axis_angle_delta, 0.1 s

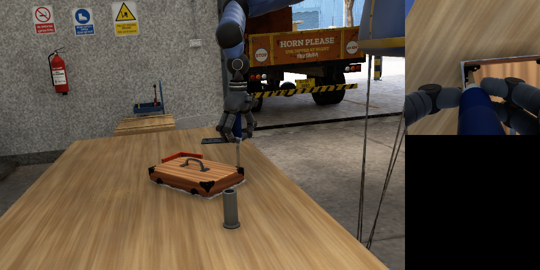R 621 108 913, 5 2 -100, 69 72 5, 19, tips 0 -22 157, 15 18 159, -15 22 159. Base. Camera 542 1303 1222, 16 -96 -23, -99 -15 -8

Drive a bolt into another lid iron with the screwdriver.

position: 0.0 -0.1 -0.3; rotation: -0.70 0.72 -0.03 0.1; gripper: 0.5; thumb: 0.0 1.4 -0.7; index: 0.0 -0.9 -0.3; middle: 0.0 -1.5 -0.7
base: 0.0 0.0 0.0
